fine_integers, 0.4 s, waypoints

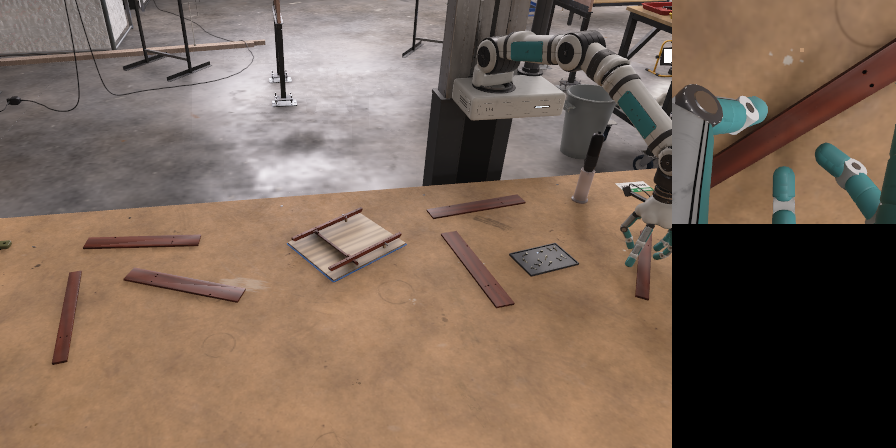R 761 165 46, 0 1 -100, 58 81 0, 50, tips 0 -33 147, 113 -37 129, 19 27 146, -19 27 146, -113 -37 129. Base. Camera 1741 -777 864, -82 11 -56, 14 99 0
76056,16524,4587,-9551,-29912,-76,4980,0,-3277,14679,11336,-3701,12862,1940,2665,14630,-1945,2662,14631,-11272,-3671,12929,0,0,0

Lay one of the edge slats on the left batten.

76989,17312,2036,-9553,-29916,-80,4998,0,-3243,14605,11236,-3701,12862,1945,2693,14606,-1949,2690,14607,-11261,-3609,12962,-4,-25,3
